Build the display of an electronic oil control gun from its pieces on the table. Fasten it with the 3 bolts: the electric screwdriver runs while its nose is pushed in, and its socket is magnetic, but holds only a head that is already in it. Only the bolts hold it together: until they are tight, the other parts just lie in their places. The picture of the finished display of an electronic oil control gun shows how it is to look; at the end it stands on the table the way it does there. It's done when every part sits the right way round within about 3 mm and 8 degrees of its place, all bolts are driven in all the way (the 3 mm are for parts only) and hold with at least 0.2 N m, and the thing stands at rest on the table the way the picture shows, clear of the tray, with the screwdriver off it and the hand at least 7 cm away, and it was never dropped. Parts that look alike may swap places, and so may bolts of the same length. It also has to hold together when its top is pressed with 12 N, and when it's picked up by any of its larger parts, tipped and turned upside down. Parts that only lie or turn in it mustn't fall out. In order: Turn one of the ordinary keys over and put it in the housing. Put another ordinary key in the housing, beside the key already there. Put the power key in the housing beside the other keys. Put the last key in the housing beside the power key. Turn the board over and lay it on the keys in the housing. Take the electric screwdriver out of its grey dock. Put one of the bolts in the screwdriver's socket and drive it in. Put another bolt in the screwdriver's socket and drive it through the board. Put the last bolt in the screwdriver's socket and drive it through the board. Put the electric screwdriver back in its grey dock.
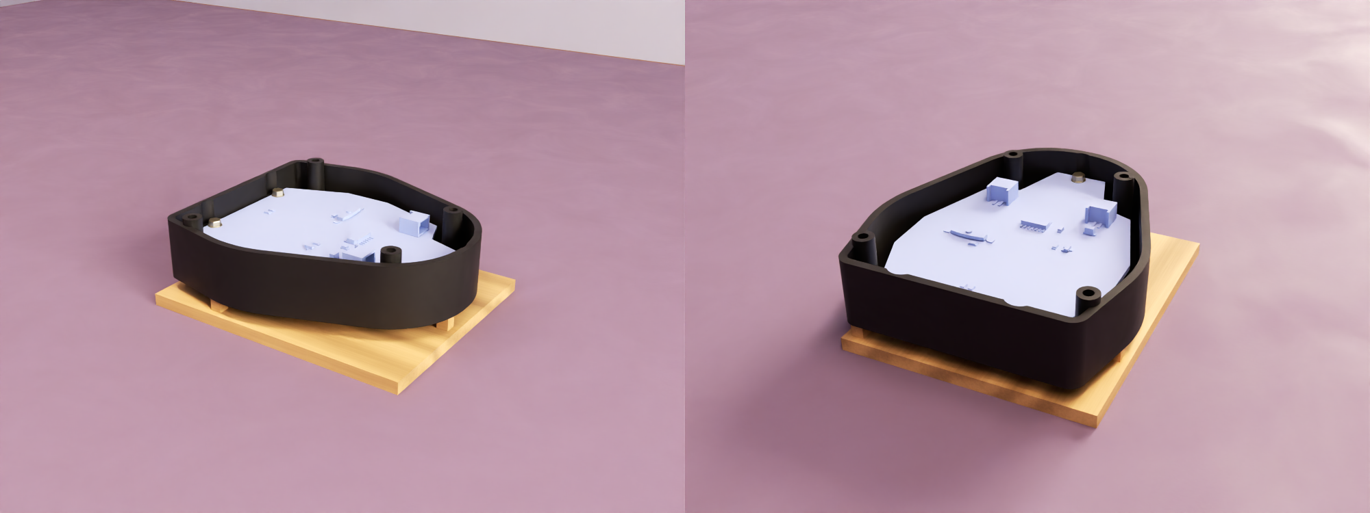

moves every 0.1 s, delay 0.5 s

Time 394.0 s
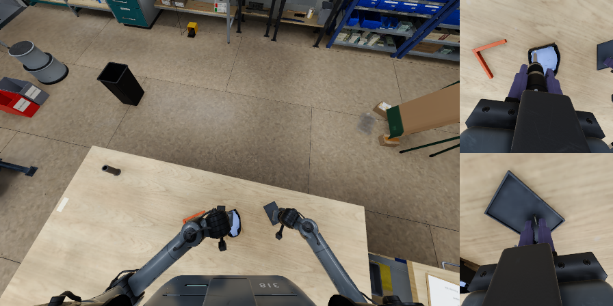C568 R567738247500600500597500474011e597636178 L492686251501599512600499493031e419646194 E500569

R500500500
hold
hold
hold
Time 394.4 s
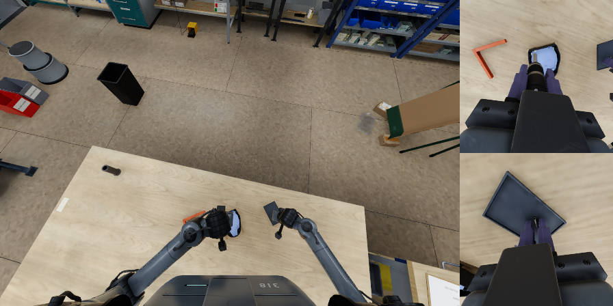C568 R567740247500600500597500474011e596636179 L492686251501599512600499493031e419646194 E500569

hold
hold
hold
hold
hold
R500500500500500500489
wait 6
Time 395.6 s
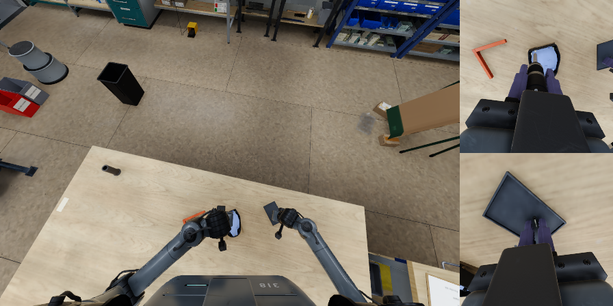C568 R567740247500600500597500474011e597636179 L492686251501599512600499493031e419646194 E500569

hold
R500499500
R500495500
R500490500
R500483500
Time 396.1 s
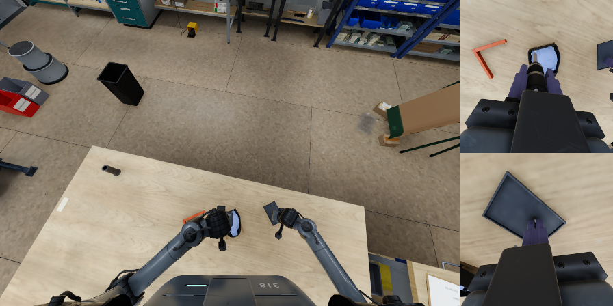C568 R567740247500600500597500474002e597636179 L492686251501599512600499493031e419646194 E500569

R499477500
R499474500
R500476500
R501483501
R500491500
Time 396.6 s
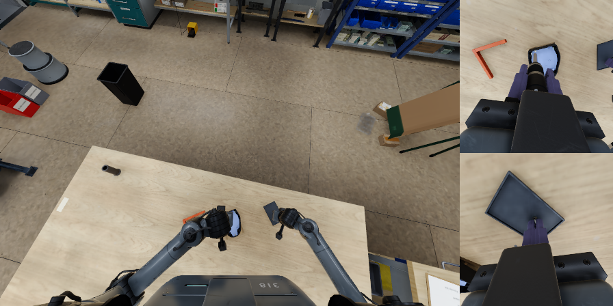C568 R567737247500600500597500474002e596636178 L492686251501599512600499493031e419646194 E500569

R500496500
hold
hold
hold
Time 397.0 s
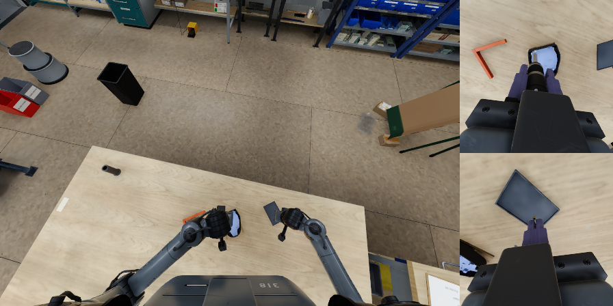C568 R567726247500600500597500474002e593635173 L492686251501599512600499493031e419646194 E500569

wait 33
R499500501501498500500 L501499500500499499500
R498500502502495501500 L502500501500498498500
R495500503504491504500 L504501502501497496500
R493500505506487505500 L506502502501495494500
R491501506508482506500 L507502502501494491500
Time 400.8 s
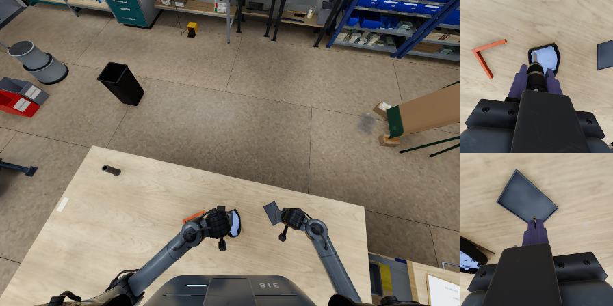C568 R567725247500600500597500474002e592635172 L492686251501599512600499493031e419646194 E500569

R490501508509479506500 L508503502501493490500
R490500508510478506500 L509503503501492490500
R489500508511478506500 L509503504501492490500
R490500507512479505500 L509503503501492489500
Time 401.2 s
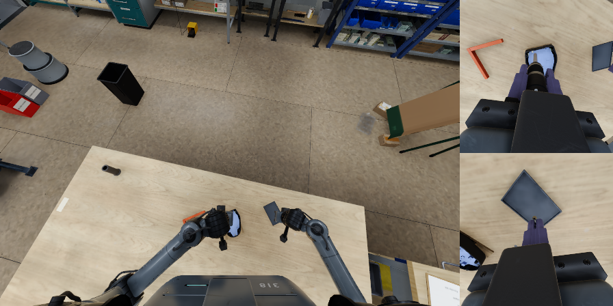C568 R566725248497600504599504484002e595634172 L493686252506599513600495497031e419646194 E500569

R489501507513479504500 L509503503501493489500
R489501507514479504500 L509502503500493490500
R490500508514480503500 L510502503499492489500
R490499508515480502500 L510502503499493489500
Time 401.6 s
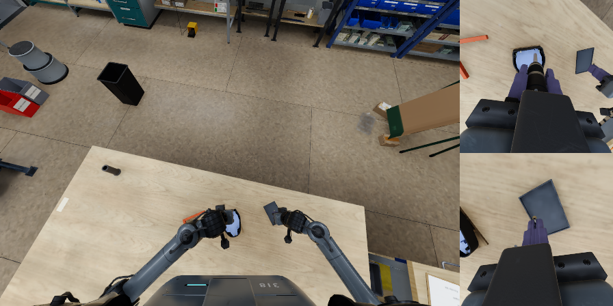C568 R561725251485598515598512518002e605629175 L497688253519597515598480508031e417645190 E500569

R489499507515480501500 L509502503499493489500e518495479
R489500507516481501500 L508502503499493489500e518495482
R488500509517482501500 L508502504499493489500e523494481
R490499507517482500500 L510503502498493489500
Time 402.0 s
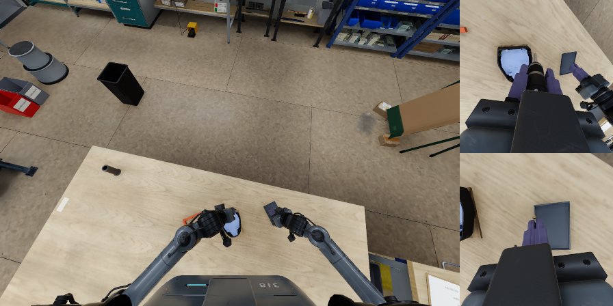C568 R556725255472592527586511550002e612626177 L501690255532593518592465519031e418643184 E500569

R490499507517482499500 L509502503498494489500
R489499508518483499500 L508501503497494489500
R489499508519484499500 L508502502497494489500
R491499505517487498500 L509502502497494490500
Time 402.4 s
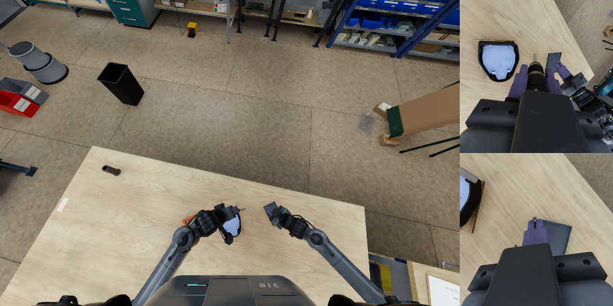C568 R551725258461584538567497575002e614624178 L505691256546587521582450529031e427641174 E500569

R492499504514489498500 L507502502498495492500
R494499504511492499500 L504500502499497494500
R497500503507495499500 L502500501499499496500
hold
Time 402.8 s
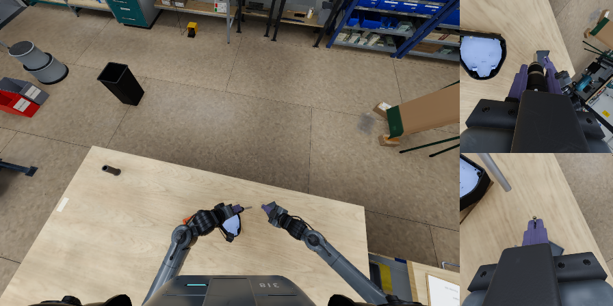C568 R546725261450573547544474586002e615625181 L509692257558579523569439539031e436639169 E500569

hold
hold
hold
hold
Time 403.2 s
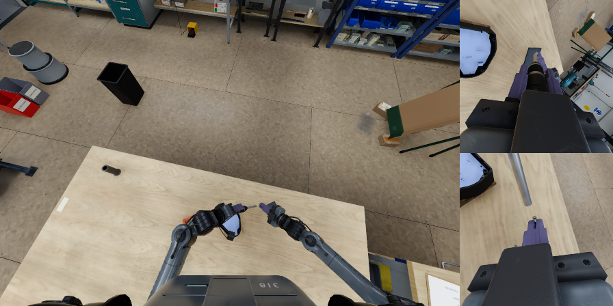C568 R544725263444564553530456585002e614626183 L512693258565572524559433545031e440639168 E500569

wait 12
R499499500
R497497499
R494496498
R492494497
R493493498
R496495499
R498497500
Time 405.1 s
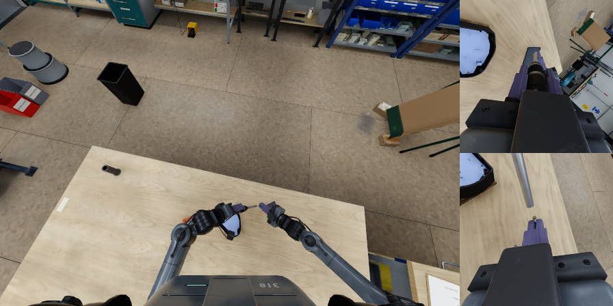C568 R543724263444564553529455584002e614626183 L512693258565572524559432545031e440639168 E500569

R499498499
R498498500
R498499501
R497500501
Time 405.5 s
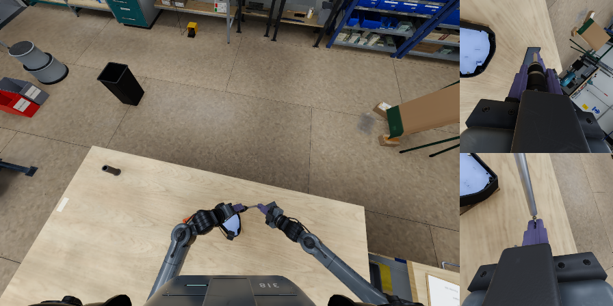C568 R540722262444564553529455584002e614626182 L512693258565572524559432545031e440639168 E500569

R498500499 L501500500
R499499498
R500499498
R500498499
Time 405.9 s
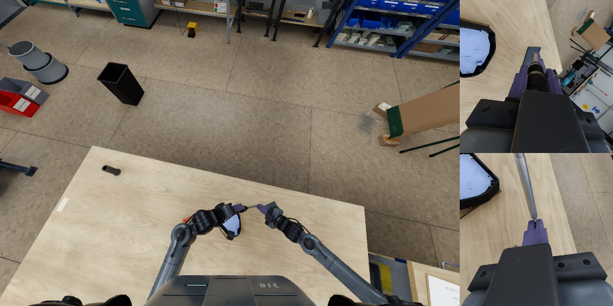C568 R540721262444564553529455584002e614626181 L512693258565572524559433545031e440639168 E500569

R500497499
R500497500
R499498501
R499499502
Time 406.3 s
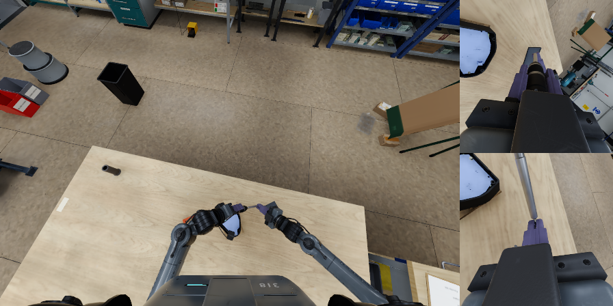C568 R539721262445564553529455584002e614626181 L512693258565573524559433545031e440639168 E500569

R498499502 L500501500500499500500
R498499501 L501500500
R498499499
R499499498
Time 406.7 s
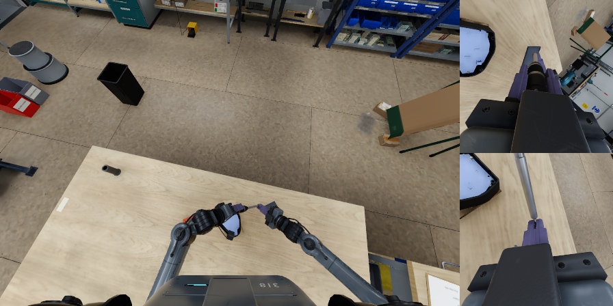C568 R540721262445564553529455584002e615625181 L512693258565572523558432545031e440639168 E500569

R499499499
hold
hold
hold
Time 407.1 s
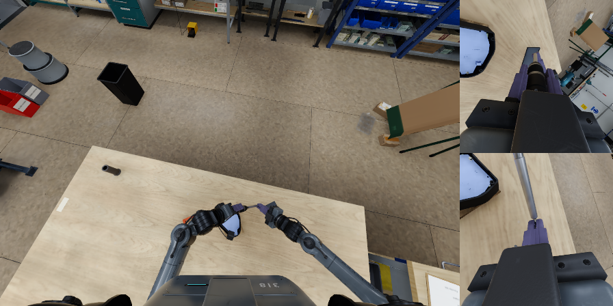C568 R540721262444564553529455585002e614626181 L512693258565572525558432545031e440639168 E500569

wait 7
L501500500501501500500
L501500501505505501500
L501500501510509502500
L501500501512512502500
L501500501512512502500
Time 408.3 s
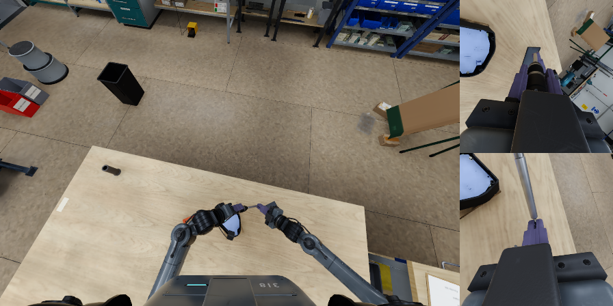C568 R540721262445564553529455584002e614626181 L512693258565572524558432545031e440639168 E500569

L502500501512512502500
L501499500512512502500
L501499501512512503500
L501499501512512503500
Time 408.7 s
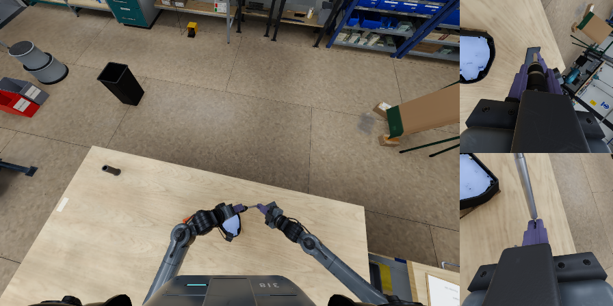C568 R540721262445564553529455584002e614626181 L512693258566571525563430533031e437639169 E500569

L501500501512512502500
L501500500512511502500
L501499500512511502500
L501499500512512502500
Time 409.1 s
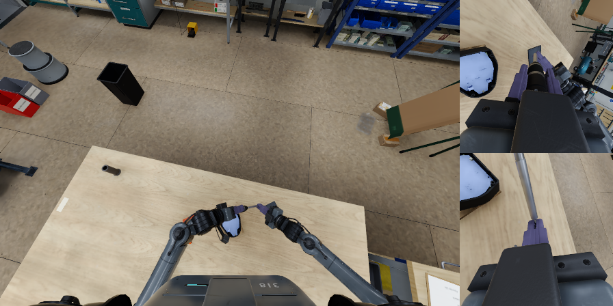C568 R540721262444564553529455584002e614626181 L512693258568569525569428507031e431640171 E500569

L501499501512512502500
L501500500512511502500
L501500500512511502500
L501500500511511502500
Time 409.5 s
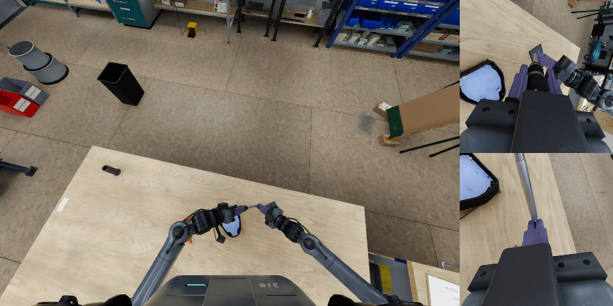C568 R540721262444564553529455584002e614626181 L513693258570567525571432481031e426641174 E500569

L501499501507507501500
hold
hold
L501500500
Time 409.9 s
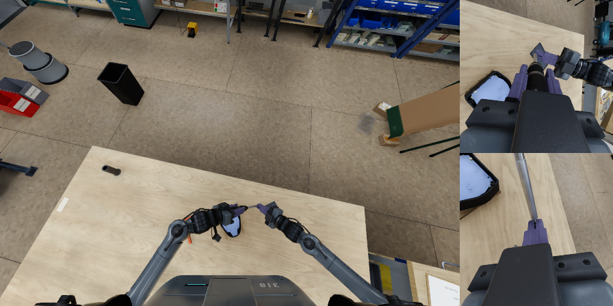C568 R540721262444564553529455584002e614626181 L513693258573565524567440457031e421641177 E500569

hold
hold
hold
hold
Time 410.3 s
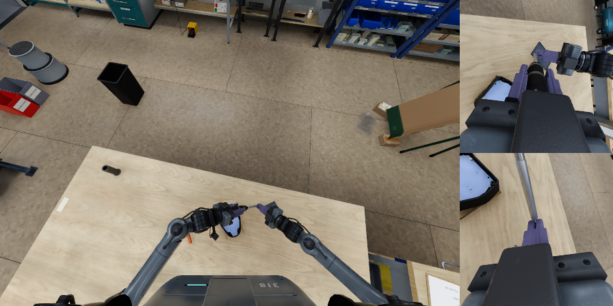C568 R540721262444564553529455584002e614626181 L513692258574564522564445446031e418641180 E500569

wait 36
R499500500500499501514
R499500500500499501511
hold
hold
hold
R502499499
R503498498
R504496496501500499500 L500499499500500501500
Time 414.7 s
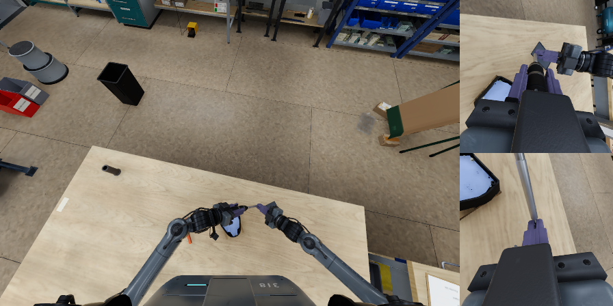C568 R540721262444563553529455585003e615626181 L513693258574564522564445446031e418641180 E500569

R503494493502499498494 L499499499499499503500
R498493489503496495500 L498497499498498506500
R489492486506494493500 L496496499496497510500
R478492484508491490500 L494495500494496515500
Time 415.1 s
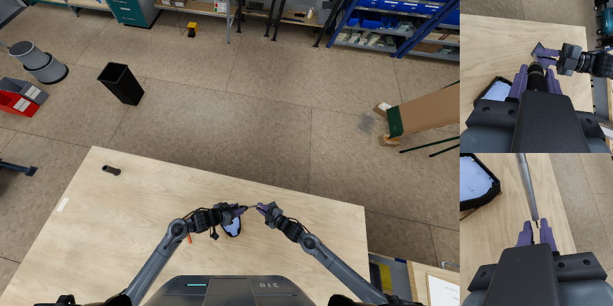C568 R539720262443563553529455585016e615625181 L513693258574564523564445446031e418641180 E500569

R469494483510489488500 L492494499493495519500
R464497485511488487500 L492493499493494520500
R460500484511488486500 L491492498493494520500
R458502486510488486500 L491492498494494520500
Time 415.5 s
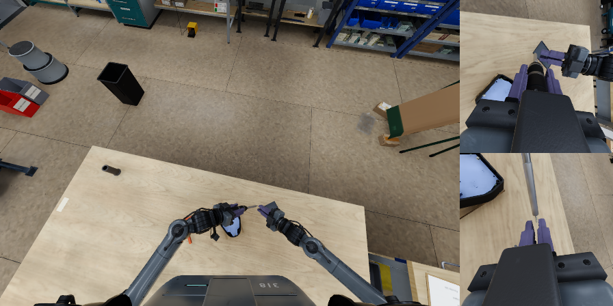C568 R540718259444564553525452584010e617623180 L513692258570568523568448448031e419641179 E500569

R457504487509488487500 L491492498495494519500
R460507489509489489500 L492494498495495517500
R464509488508491490500 L494495497495496515500
R472512490505493492500 L496499498496496512500
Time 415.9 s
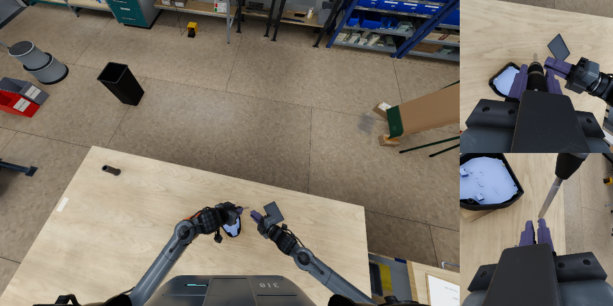C568 R528716252447566554502438578010e612625176 L510690257547586519583464458031e424644182 E500569

R478514494504495494500 L496503500498497509500
R488514498502497497500 L497505501
R495513499 L498507500500500502500
R500509500500499499500 L500506499
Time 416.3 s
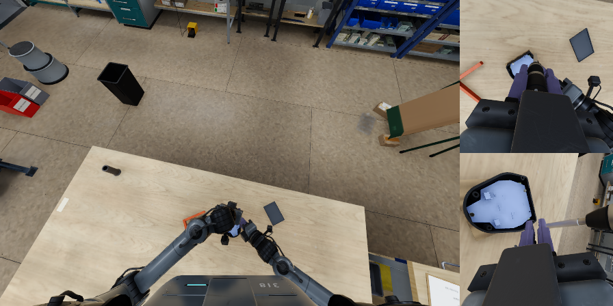C568 R509718246451568554476429567010e600632173 L506687256519597515594487468031e424647196 E500569

R500505500 L501502500500500500500
R500503499500500500500 L500501500
L500500500
hold
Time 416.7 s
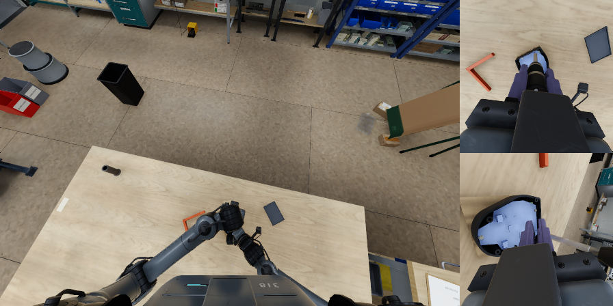C568 R499723243453569555464428560010e590637174 L504688256505599512596499472031e427649202 E500569

hold
hold
hold
hold
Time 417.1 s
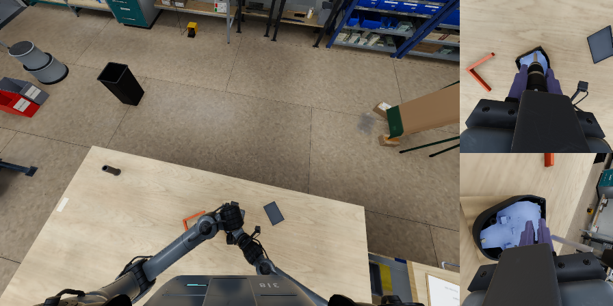C568 R499726243453569554463428559010e589638175 L504690256504599511596499472031e426648203 E500569

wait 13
R500501501 L500500500
R500503501 L500502500
R500504501 L500504500
R500505500 L500505500
R501507500 L500506500
R501507500 L499505500499500500500
R500505501 L499504500
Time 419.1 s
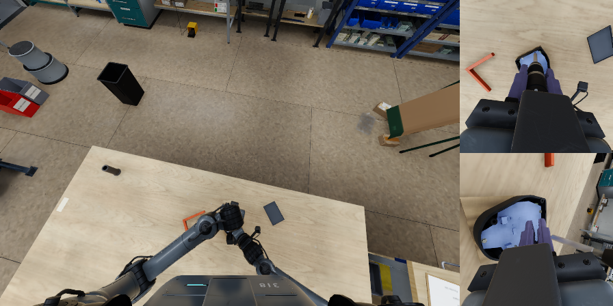C568 R499726243453569554463428559010e589638175 L504690256504599511596499472031e426648203 E500569

R500503500 L500502500
L500501500
R500501500
hold
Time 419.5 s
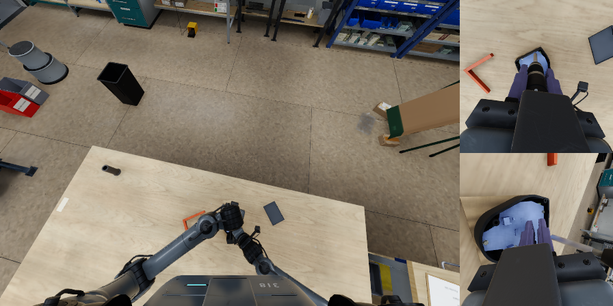C568 R499729243453569554463428559010e588638175 L504693256504599511596499472031e425648204 E500569

hold
hold
hold
hold
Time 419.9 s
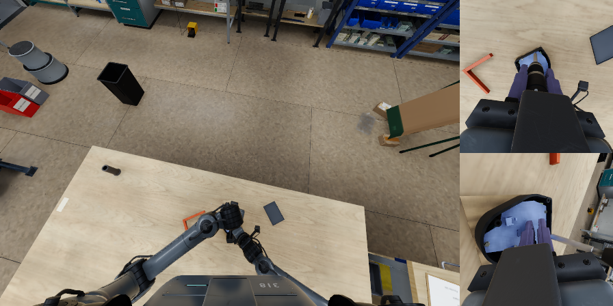C568 R499730243453569554463428559010e587639176 L504694256504599511596499472031e426648204 E500569

hold
hold
hold
hold
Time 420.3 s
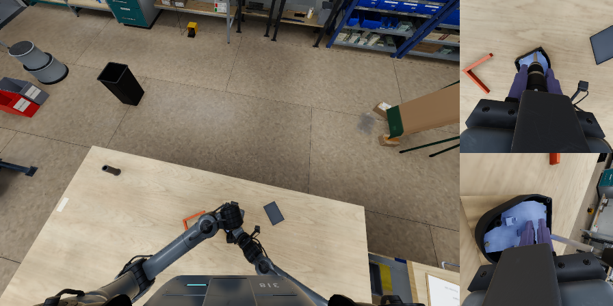C568 R499730243453569554463428559009e587639176 L504694256504599511596499472031e425648204 E500569

hold
hold
hold
L500500500
